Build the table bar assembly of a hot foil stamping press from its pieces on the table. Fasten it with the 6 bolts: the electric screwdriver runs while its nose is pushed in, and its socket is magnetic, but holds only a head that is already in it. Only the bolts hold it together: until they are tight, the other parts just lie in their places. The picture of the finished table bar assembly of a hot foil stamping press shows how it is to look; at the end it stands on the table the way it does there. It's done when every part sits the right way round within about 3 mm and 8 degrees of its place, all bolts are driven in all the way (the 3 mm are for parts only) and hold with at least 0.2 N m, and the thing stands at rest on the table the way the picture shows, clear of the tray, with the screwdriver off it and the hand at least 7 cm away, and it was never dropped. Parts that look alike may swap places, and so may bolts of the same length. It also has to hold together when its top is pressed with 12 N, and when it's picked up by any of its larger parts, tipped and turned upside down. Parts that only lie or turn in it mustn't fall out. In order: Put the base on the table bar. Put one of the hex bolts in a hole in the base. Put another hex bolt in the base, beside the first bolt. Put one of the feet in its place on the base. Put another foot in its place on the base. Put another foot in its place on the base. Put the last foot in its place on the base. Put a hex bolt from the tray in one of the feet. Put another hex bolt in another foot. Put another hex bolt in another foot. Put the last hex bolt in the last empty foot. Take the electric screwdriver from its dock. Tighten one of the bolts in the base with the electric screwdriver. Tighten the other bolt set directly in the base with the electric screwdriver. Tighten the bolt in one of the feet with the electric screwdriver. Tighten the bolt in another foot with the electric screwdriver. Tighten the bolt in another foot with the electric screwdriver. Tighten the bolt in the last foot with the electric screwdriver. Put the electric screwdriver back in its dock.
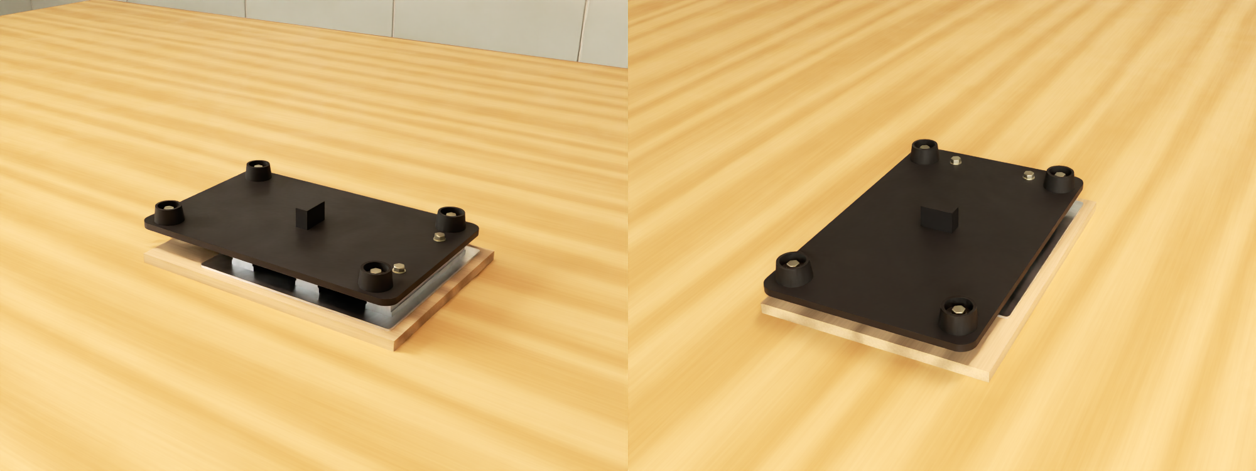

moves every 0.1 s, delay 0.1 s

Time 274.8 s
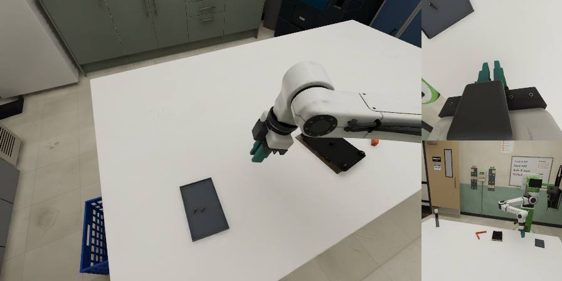C552 R533610319478598498488500599013e626549287 E475552

R467501482498469507500e481500519
R466500481497469506500
R465500479496469506500
R466499477495469506500
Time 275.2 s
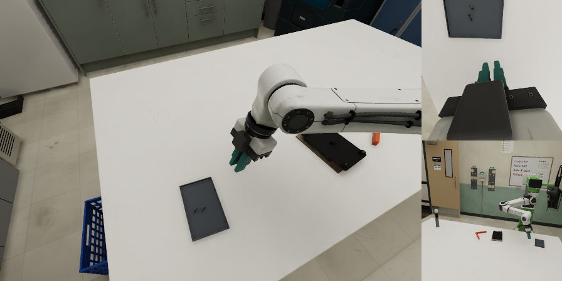C552 R518610311474595483445500584013e618549295 E475552

R465501474494470506500
R463502471493470506500
R463503468493472505500e456507521
R465503468493475504500
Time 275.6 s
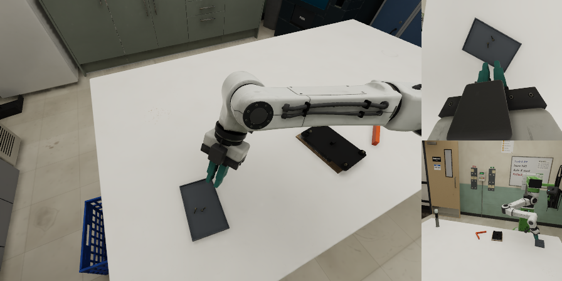C552 R503611300478590463414500551013e603552304 E475552

R473504471495481503500
R483505477497488502500
R493503488498495501500
R497501496499499500500
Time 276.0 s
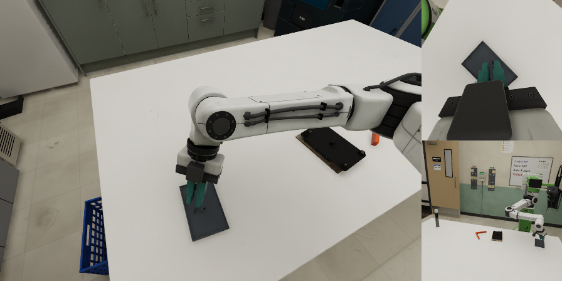C552 R493613289486587453404500529013e588555310 E475552

hold
hold
hold
hold
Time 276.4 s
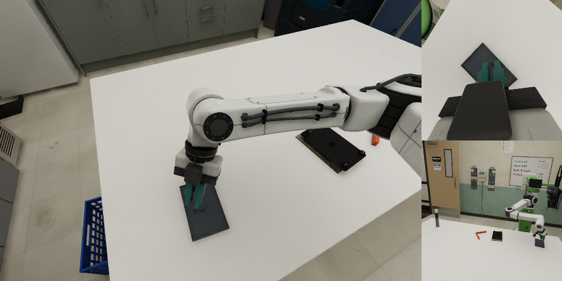C552 R493613288486587452404500529013e587556310 E475552

hold
hold
hold
hold
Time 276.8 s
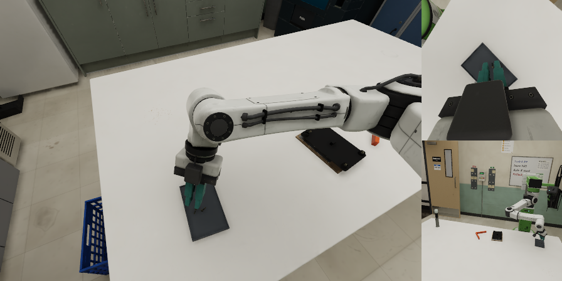C552 R493613289486587452404500529013e587556310 E475552

hold
R501500500500500500497
R500503499497500501500
R499509498492500502507
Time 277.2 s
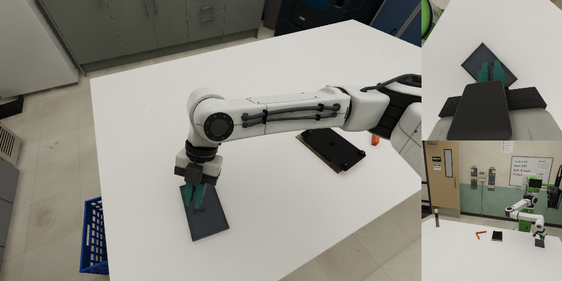C552 R493613288485586452404500529013e587556310 E475552

R499512498488500504500
R500511497486500505500
R501510497485500504500
R500510497485500504500e498516493
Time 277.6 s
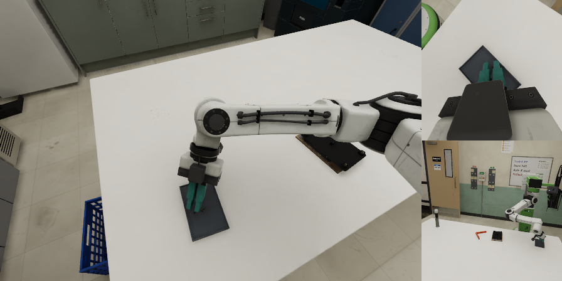C552 R493618287481575437404500529010e588563307 E475552

R500510498489500503500
R500511498493500502500
R500508499
hold
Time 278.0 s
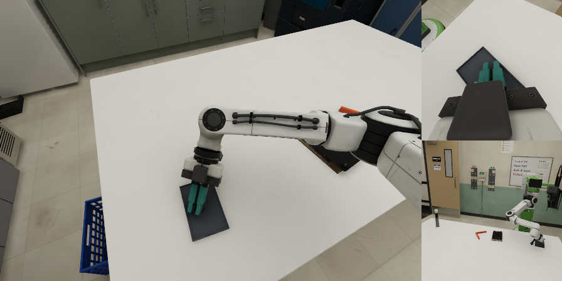C552 R493623287478565427404500529010e587569304 E475552

hold
R500500500
hold
hold
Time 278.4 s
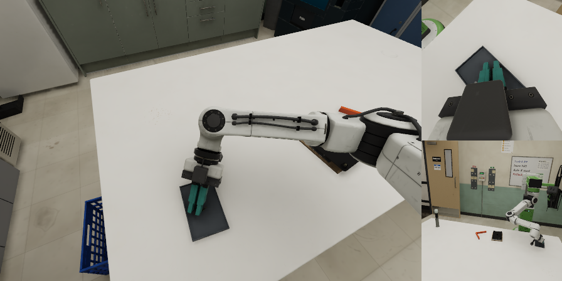C552 R493623287478565427404500529010e586570304 E475552

hold
hold
hold
hold
